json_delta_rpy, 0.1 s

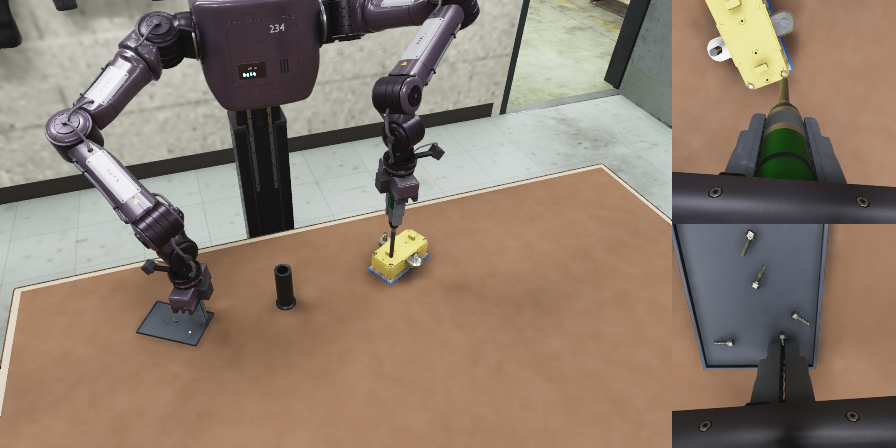R 502 -269 776, 4 6 -100, -88 47 0, 2. L 519 185 972, 0 -3 -100, 100 0 0, 29. Base. Camera 1359 -214 1736, -72 23 -65, 31 95 -1

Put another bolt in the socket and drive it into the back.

{"right": {"grip": 0.00}, "left": {"grip": 0.00}}
